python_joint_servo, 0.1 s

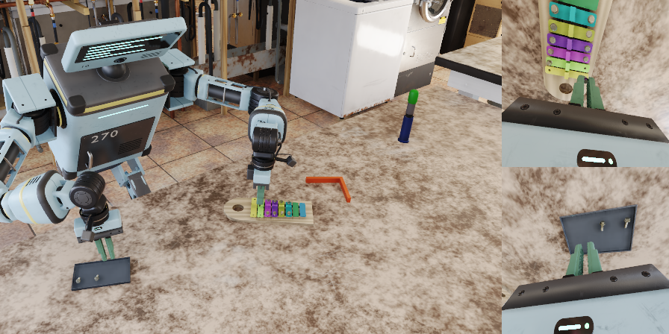R joints 96 45 -58 103 -106 99 72, 535 -241 61, 6 8 -100, -36 -93 -9, 10. L joints 116 36 -80 81 86 -95 92, 599 227 81, -2 -2 -100, 74 -68 0, 7. Torso joints 320. Base. Camera 1482 -535 915, -66 54 -53, 62 78 3
right.servo_j([1.682, 0.788, -1.020, 1.802, -1.843, 1.734, 1.262])
right.gripper.move(0.010)
left.servo_j([2.031, 0.630, -1.402, 1.416, 1.496, -1.655, 1.603])
left.gripper.move(0.007)
torso.move(0.320)
base.move(0.000, 0.000, 0.000)

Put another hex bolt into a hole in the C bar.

right.servo_j([1.685, 0.808, -1.045, 1.767, -1.847, 1.761, 1.341])
left.servo_j([2.006, 0.632, -1.419, 1.422, 1.456, -1.629, 1.621])
left.gripper.move(0.000)
torso.move(0.321)
